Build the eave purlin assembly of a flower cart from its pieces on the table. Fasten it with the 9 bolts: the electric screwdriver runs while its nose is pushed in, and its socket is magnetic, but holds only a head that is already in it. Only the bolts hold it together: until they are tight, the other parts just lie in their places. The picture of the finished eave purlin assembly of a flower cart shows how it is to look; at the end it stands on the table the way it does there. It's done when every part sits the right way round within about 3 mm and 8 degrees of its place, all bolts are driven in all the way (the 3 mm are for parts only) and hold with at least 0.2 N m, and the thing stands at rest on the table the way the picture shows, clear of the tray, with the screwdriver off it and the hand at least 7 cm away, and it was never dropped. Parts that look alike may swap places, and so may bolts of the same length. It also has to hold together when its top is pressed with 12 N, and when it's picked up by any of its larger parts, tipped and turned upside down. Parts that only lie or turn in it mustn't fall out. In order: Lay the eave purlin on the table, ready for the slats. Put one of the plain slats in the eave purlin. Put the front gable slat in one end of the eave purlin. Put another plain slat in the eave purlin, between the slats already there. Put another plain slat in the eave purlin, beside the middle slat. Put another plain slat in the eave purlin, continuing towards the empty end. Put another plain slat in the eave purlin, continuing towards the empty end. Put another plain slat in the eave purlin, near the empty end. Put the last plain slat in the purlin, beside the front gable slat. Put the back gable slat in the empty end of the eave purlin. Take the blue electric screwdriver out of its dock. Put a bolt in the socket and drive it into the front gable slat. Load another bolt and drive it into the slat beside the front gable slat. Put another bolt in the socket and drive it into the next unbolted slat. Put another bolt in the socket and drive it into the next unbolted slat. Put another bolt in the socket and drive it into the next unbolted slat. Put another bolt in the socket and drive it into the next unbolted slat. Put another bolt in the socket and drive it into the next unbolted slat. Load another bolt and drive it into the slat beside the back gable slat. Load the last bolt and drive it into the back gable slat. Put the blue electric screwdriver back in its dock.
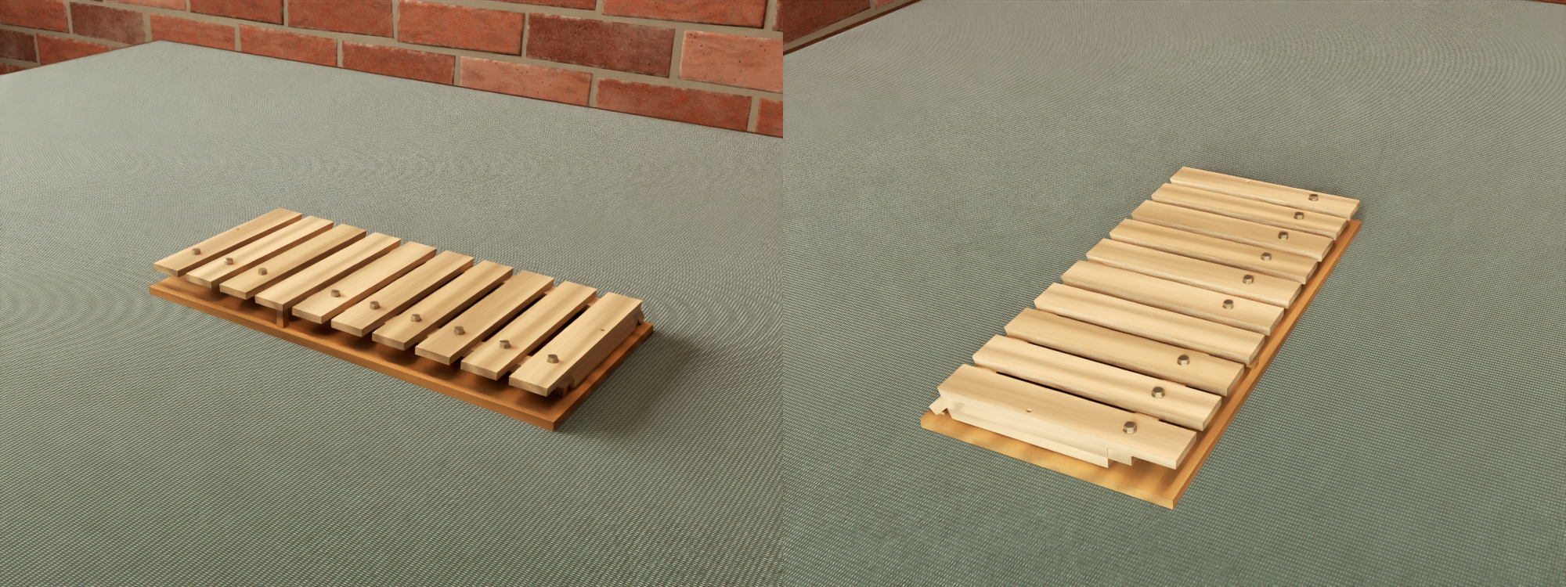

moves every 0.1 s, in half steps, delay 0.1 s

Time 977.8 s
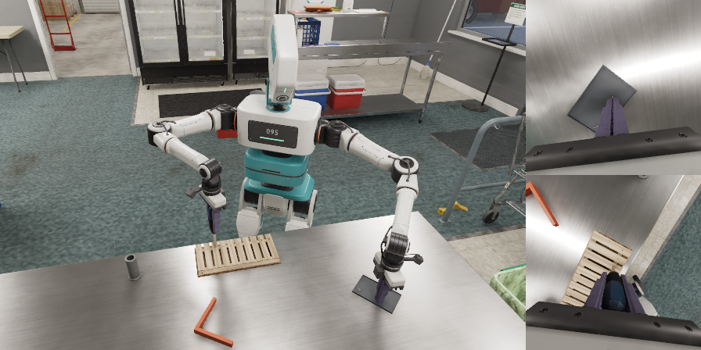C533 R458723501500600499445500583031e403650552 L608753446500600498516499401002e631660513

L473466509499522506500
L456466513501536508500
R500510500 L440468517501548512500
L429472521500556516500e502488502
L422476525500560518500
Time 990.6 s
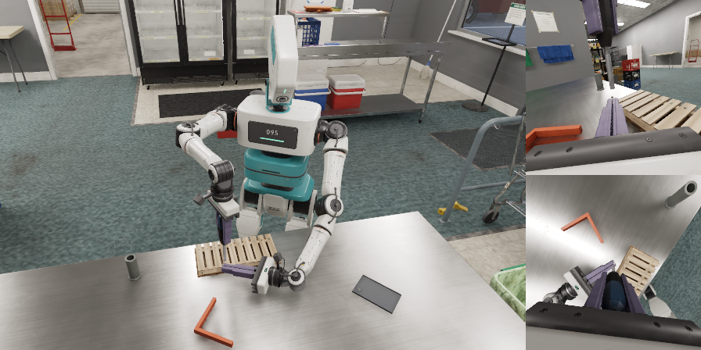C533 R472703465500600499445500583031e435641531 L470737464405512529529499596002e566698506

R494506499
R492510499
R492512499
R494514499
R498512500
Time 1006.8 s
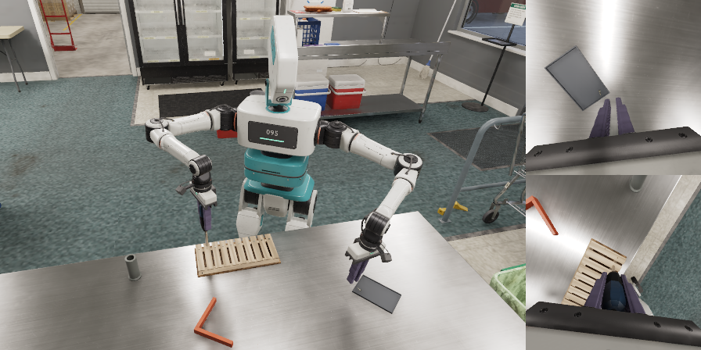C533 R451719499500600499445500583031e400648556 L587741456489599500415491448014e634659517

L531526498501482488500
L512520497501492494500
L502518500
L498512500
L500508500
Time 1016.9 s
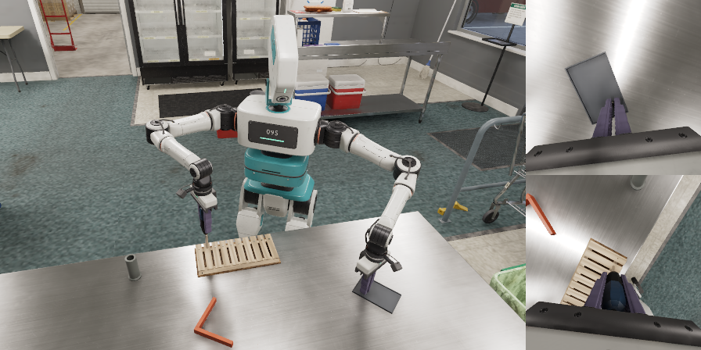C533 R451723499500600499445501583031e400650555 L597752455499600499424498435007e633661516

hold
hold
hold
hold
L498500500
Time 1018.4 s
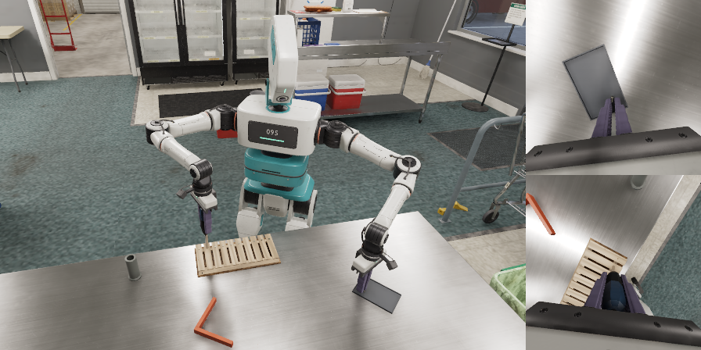C533 R451723499500600499445500583031e400650555 L595753457499600499424499435009e634661516

hold
hold
hold
L498506502500502500503
L498506502500502500503
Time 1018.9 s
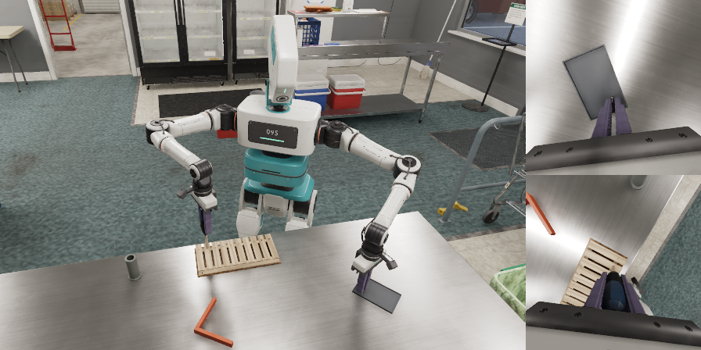C533 R451723499500600499445500583031e400650555 L595753457499600499424499435009e634661516

L498506502502500500503
L498506502502500500503
L500506502500500500495
hold
hold
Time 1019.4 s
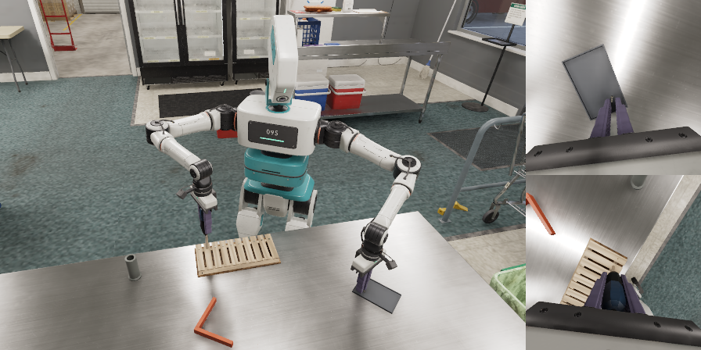C533 R451723499500600499445500583031e400650555 L595753457499600499424499435010e634661516

L498506500502500500495
R500508500
R500510500
hold
L500504500
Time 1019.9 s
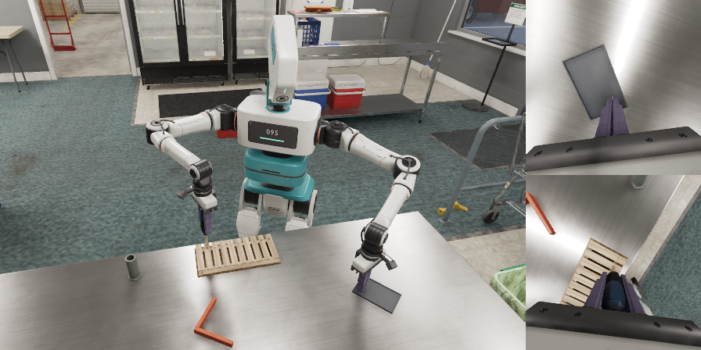C533 R451723499500600499444501583031e400650555 L595753457499600499424499435002e634661516

L498498500
L496488501500502502500
L484472502500510504500
L469462506501520508500
L446462512501532512500
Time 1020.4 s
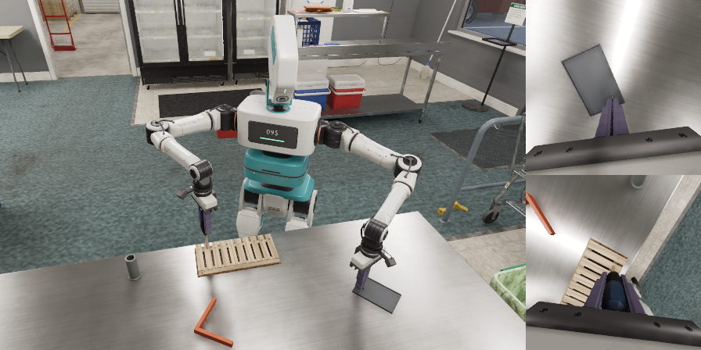C533 R451723499500600499445500583031e400650555 L592749458497600499421497439002e634661517

R500510502 L428464515500544516500
L411466519500554520500
L401474522499560524500
L396482524497560526500e482498482
L396486524493560525500
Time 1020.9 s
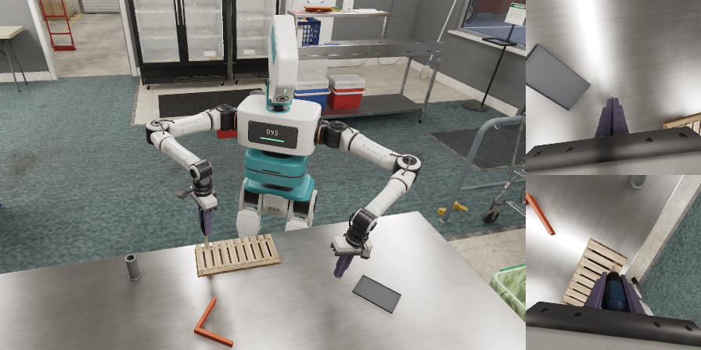C533 R451724499500600499445501583031e400650555 L573740462482598503404483477002e633660515

L394486523489560527500
L392492523488558529500
L393494521486558529500
L394492523482556528500
L394492525480556530500
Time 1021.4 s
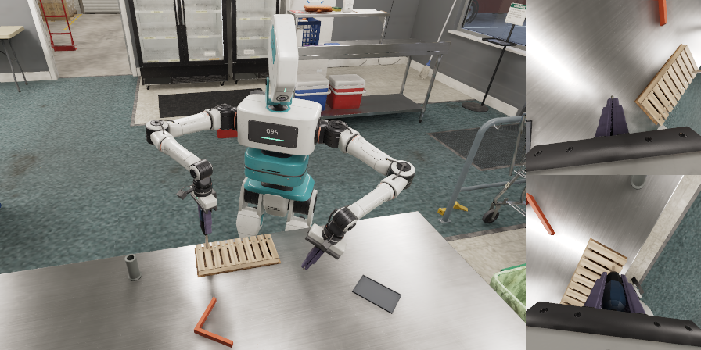C533 R451724499500600499445501583031e400650555 L541737469460591511417459539002e626663509

L394492523478554532500
L395492521476552531500e464520479
L394490523474552531500
L394490523472550533500
L396494524470548533500
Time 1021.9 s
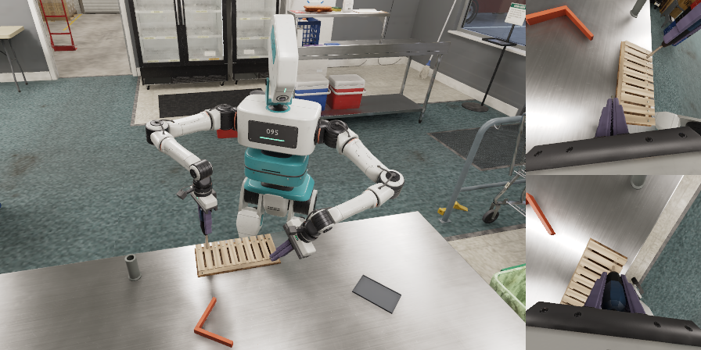C533 R451724499500600499445501583031e400650555 L512735476442580517462455581002e616669503

L398498524468546534500
L396502524466544534500
L399510522464540534500
L405516519464538532500
L419522516470530529500
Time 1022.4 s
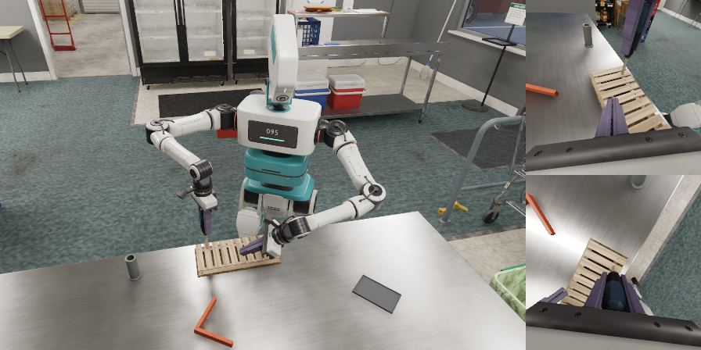C533 R451724499500600499445501583031e400650555 L483736482427565522512480597002e601681500

L436528516477522521500
L454530513484514512500
L471532508491506507500
L483530504
L492524501
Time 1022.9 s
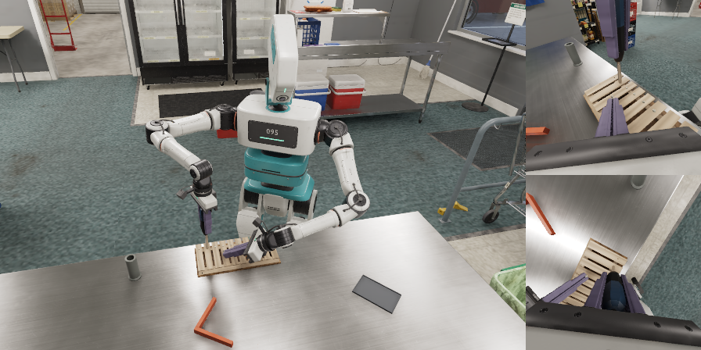C533 R451724499500600499445501583031e400650555 L469743486422558524529499596002e589691502

L496516500
L498510500
hold
hold
hold
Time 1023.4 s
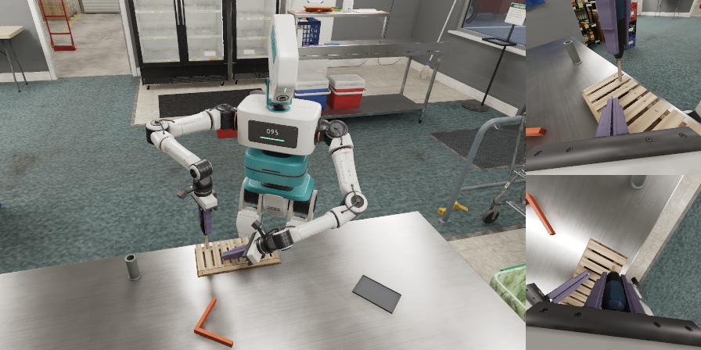C533 R451724499500600499445501583031e400650555 L468745486421557524528499596002e588693503

hold
hold
hold
hold
hold
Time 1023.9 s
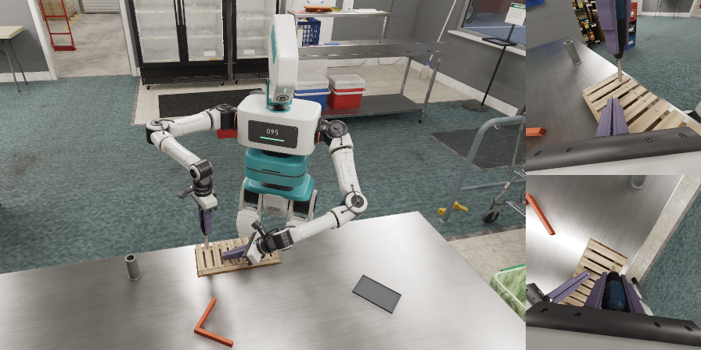C533 R451724499500600499445501583031e400650555 L468745486421557524528499596002e588693503

hold
hold
hold
hold
hold
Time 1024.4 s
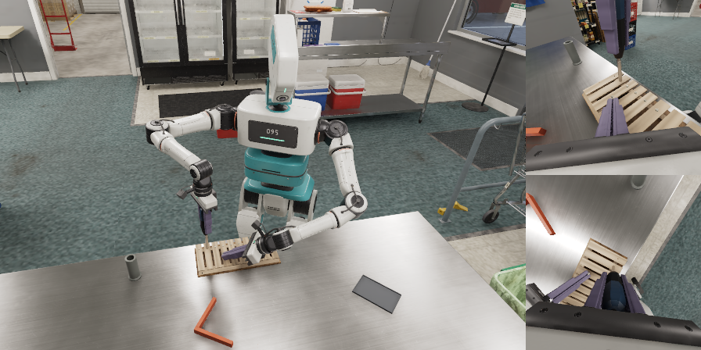C533 R451724499500600499445501583031e400650555 L468745486421557524528499596002e588693503

hold
hold
hold
hold
hold
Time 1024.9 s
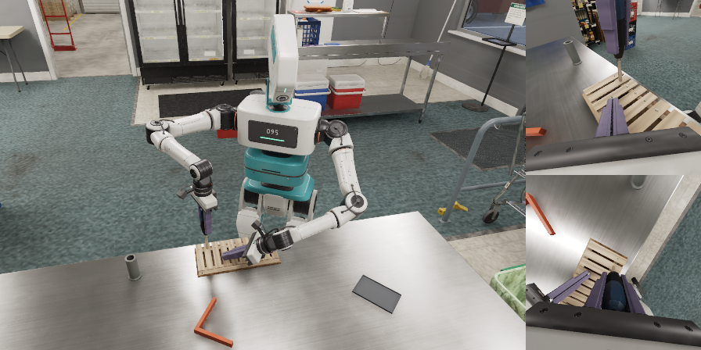C533 R451724499500600499445501583031e400650555 L468745486421557524528499596002e588693503

hold
hold
hold
hold
hold
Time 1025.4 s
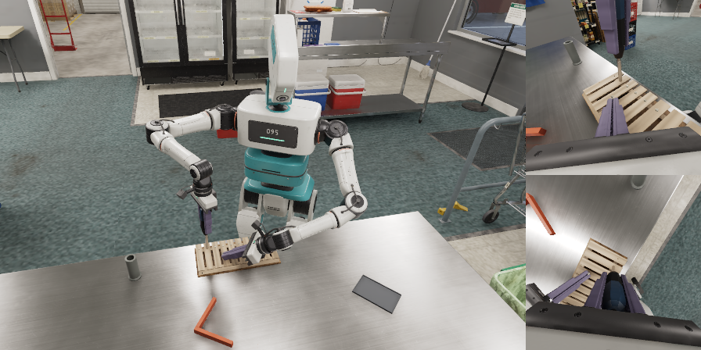C533 R451724499500600499445501583031e400650555 L468745486421557524528499596002e588693503

hold
hold
hold
hold
hold
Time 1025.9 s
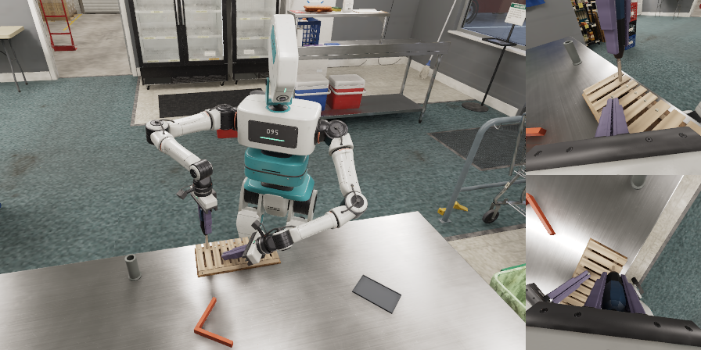C533 R451724499500600499445501583031e400650555 L468745486421557524528499596002e588693503

hold
hold
hold
hold
hold
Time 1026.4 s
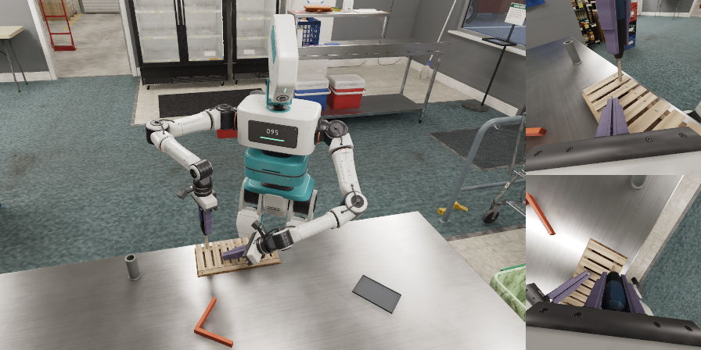C533 R451724499500600499445501583031e400650555 L468745486421557524528499596002e588693503

hold
hold
hold
hold
hold
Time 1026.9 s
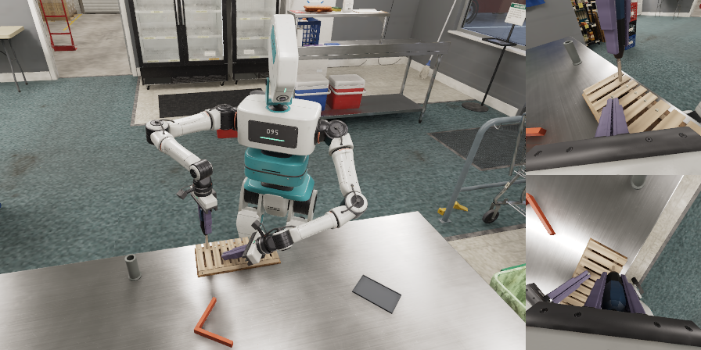C533 R451724499500600499445501583031e400650555 L468745486421557524528499596002e588693503

hold
hold
hold
hold
hold
